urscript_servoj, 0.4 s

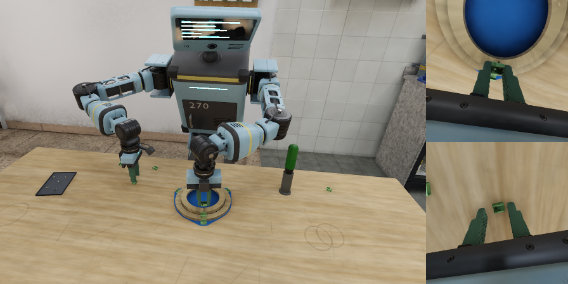R joints 109 55 -94 113 -101 81 -35, 461 -257 35, 0 1 -100, 100 9 0, 34. L joints 109 10 -85 65 80 -89 -116, 600 48 59, -1 0 -100, -17 99 1, 19. Torso joints 370. Base. Camera 1271 146 656, -88 -9 -47, -12 99 2
servoj([1.8964, 0.9524, -1.6334, 1.9793, -1.7636, 1.4103, -0.6067]) # right
rq_move(177) # right
servoj([1.9065, 0.1718, -1.4863, 1.1264, 1.3900, -1.5492, -2.0198]) # left
rq_move(211) # left
set_torso([0.370])
set_base([0.000, 0.000, 0.0000])

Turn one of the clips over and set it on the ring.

servoj([1.8966, 0.1758, -1.5160, 1.1326, 1.3858, -1.5043, -2.0183]) # left
rq_move(255) # left
